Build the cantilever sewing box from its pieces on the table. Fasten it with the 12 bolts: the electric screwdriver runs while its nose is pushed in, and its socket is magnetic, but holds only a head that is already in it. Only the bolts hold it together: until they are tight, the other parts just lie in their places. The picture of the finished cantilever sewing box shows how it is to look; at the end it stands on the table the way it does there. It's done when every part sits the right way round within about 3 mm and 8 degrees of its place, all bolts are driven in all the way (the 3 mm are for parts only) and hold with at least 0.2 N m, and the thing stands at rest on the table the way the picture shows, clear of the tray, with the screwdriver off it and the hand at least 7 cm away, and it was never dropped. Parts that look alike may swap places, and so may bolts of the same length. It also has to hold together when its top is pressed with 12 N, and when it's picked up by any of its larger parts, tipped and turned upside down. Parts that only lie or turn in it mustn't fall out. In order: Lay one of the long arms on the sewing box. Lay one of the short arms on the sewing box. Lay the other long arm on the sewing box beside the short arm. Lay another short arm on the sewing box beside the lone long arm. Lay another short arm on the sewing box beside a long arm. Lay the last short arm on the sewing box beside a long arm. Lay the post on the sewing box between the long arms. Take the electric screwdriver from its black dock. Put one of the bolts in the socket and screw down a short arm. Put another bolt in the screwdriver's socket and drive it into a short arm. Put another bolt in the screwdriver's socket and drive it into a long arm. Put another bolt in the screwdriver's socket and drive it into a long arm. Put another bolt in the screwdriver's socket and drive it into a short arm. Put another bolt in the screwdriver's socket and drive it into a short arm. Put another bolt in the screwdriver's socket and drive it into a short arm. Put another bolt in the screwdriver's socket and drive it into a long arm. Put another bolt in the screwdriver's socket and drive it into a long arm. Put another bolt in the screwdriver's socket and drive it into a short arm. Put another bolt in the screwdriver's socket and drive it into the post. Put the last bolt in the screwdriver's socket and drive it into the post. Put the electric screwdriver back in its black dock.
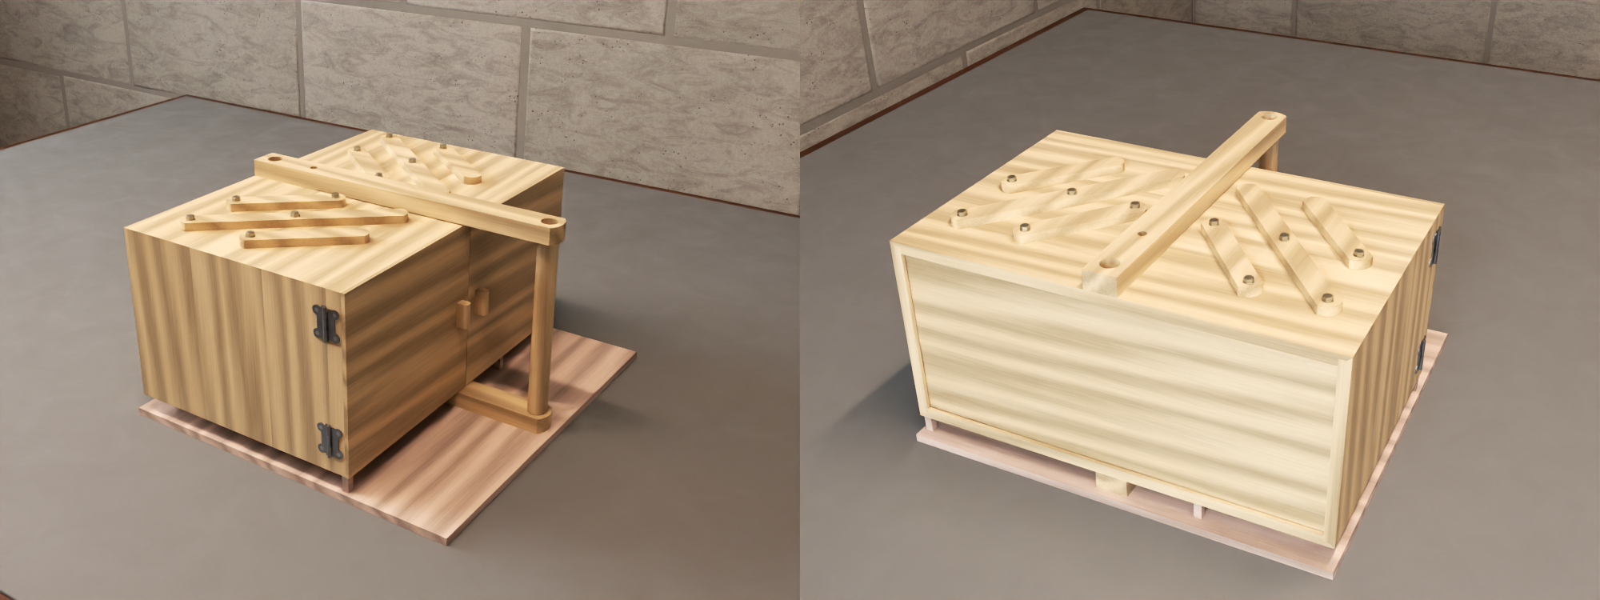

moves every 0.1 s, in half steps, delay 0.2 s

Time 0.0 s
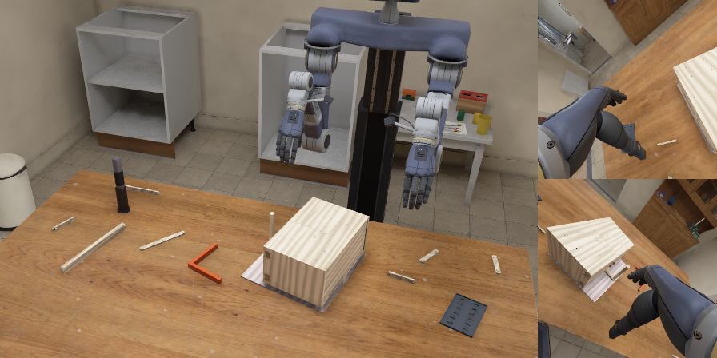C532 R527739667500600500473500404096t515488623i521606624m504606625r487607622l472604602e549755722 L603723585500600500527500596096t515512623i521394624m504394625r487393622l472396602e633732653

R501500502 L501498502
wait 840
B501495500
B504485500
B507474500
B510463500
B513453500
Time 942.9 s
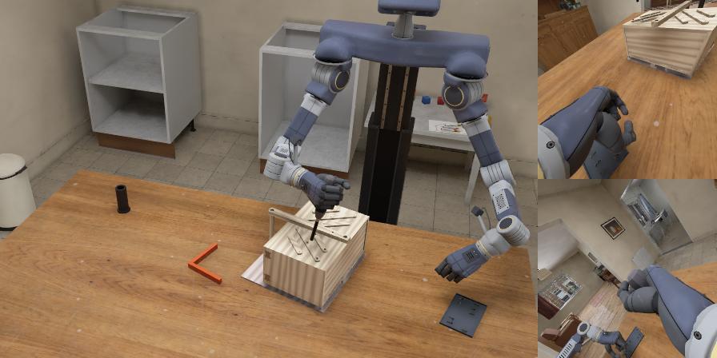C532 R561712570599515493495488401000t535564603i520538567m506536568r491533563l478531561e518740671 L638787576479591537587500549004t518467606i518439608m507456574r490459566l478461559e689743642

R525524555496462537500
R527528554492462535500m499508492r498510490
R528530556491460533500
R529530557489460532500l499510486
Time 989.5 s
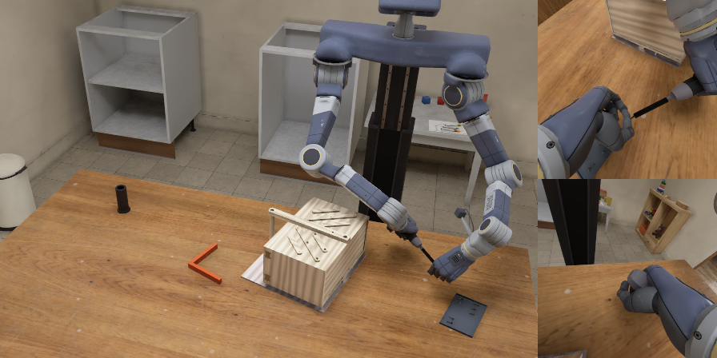C532 R609794627486596525581496559000t535564603i520538567m505537567r491533563l478531561e542733646 L636791582503587550587474542000t518459605i519449608m507456564r490458557l478459552e690738635

Rr499510490
hold
hold
hold
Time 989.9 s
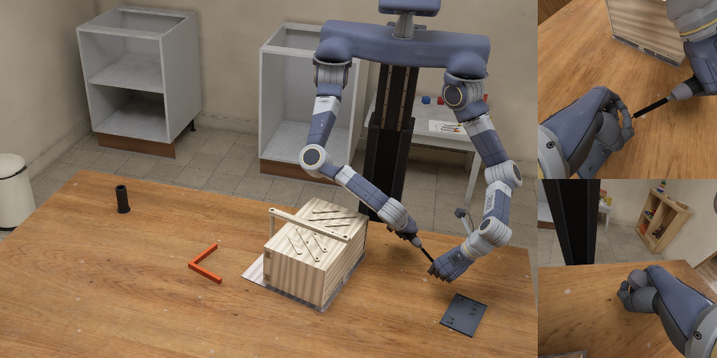C532 R609794627486596526581496559000t535564603i520538567m505537567r491533563l478531561e542733646 L636791582503587550587474542000t518459605i519449608m507456564r490458557l478459552e690739635

Rr498510490
hold
hold
hold
hold
hold
hold
hold
hold
hold
hold
Rr499510490
hold
hold
hold
hold
hold
hold
hold
hold
hold
hold
hold
hold
hold
Rr500510490
hold
Ri501507493
hold
hold
Rr499510490
hold
hold
hold
Rr498510490
hold
hold
hold
hold
hold
hold
Ri500507492
hold
hold
hold
Ri501507492
hold
hold
hold
Rr499510489
hold
hold
hold
hold
hold
Rr499511490
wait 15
Rm500508493
hold
hold
hold
hold
hold
Ri501507492
hold
hold
hold
Rm500507492
hold
hold
hold
hold
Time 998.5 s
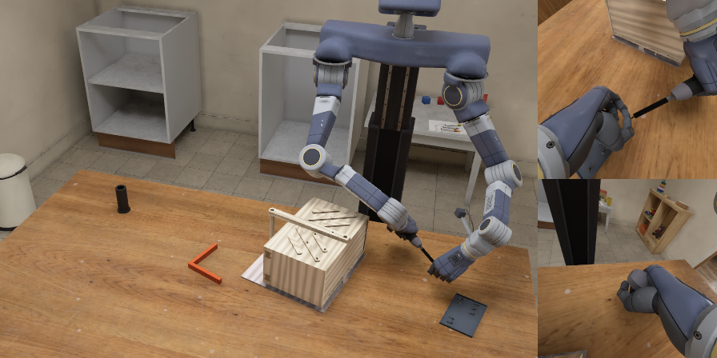C532 R609794627486596526581496559000t535564603i520538567m506537567r491533563l478531561e542733646 L636791582503587550587474542000t518459605i519449608m507456564r490458557l478459552e690739635

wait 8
Li500503498m500500501
Lt500501500i500499499m500501504r500501502l501501502
Lt500505501i499493500m500503505r500501504l500501503
Lt500507502i499491501m499499506r500502508l501502506
Lt500506501m499499505l500501505
Lm500499504l500501504
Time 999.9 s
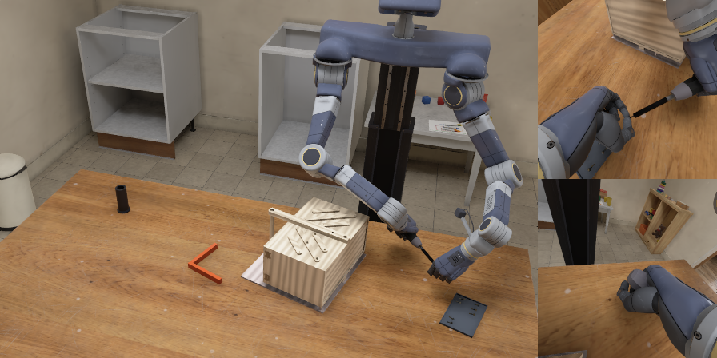C532 R609794627486596526581496559000t535564603i520538567m506537567r491533563l478531561e542733646 L636791582503587550587473542000t518462606i519445607m507458568r490459560l478460555e690739635

Li500499500m500500503
hold
hold
Rl500511486 L500496500
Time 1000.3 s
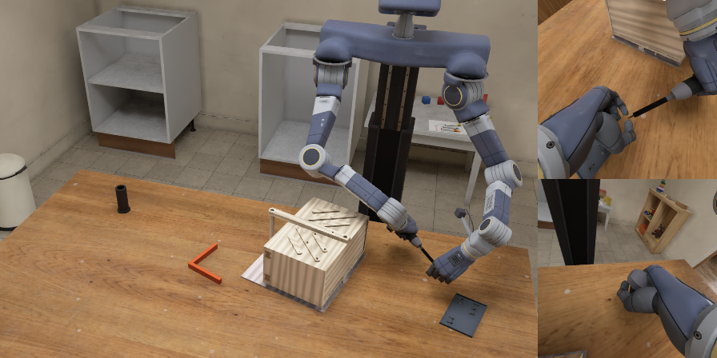C532 R609794627486596525581496558000t535564603i520538567m506537567r491533563l478531561e542733646 L636791582503587550587474542004t518466606i518439608m506456574r490460566l478461560e690739635

L499492498
R497496506 L500486496
R495494512 L499478494
R493490516499502498500 L499472494498500501500
R493484516500508496500e478502510 L498468497
